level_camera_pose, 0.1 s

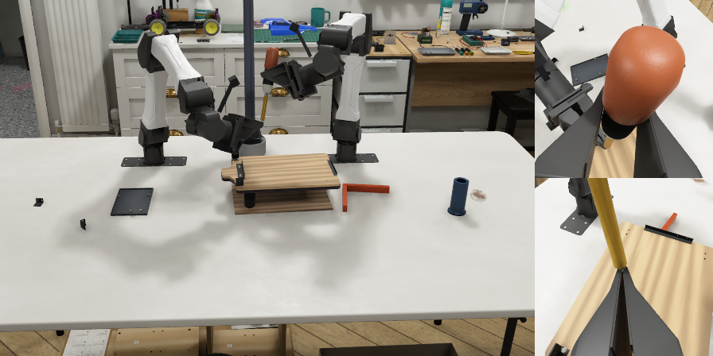R -19 623 1587, 82 41 40, 52 -23 -82, 2. L 1 503 1639, -90 41 13, 30 37 88, 30. Camera 835, 0 44 90, 100 0 0
R495656647582541540552477418002 L500626660410541513530537588030

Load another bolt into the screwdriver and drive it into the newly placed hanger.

R495656647582541540552477418000 L500626660410541514530537588020
